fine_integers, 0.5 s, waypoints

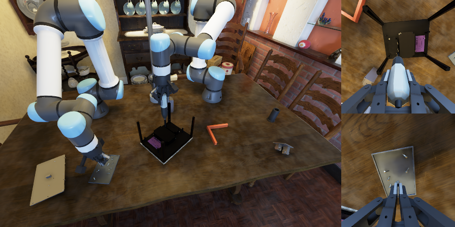R 516 -320 823, -11 4 -99, -44 -90 1, 2. L 337 3 995, 0 2 -100, 50 -86 -2, 32. Camera 957 -89 1446, -74 15 -66, 20 98 0
51608,-32030,82286,-30431,7035,1755,187,33677,292,99458,-30155,-8119,-64,3233

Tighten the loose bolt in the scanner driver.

49880,-30970,83363,-28451,11824,4186,0,33817,523,98097,-30154,-8119,-70,2255
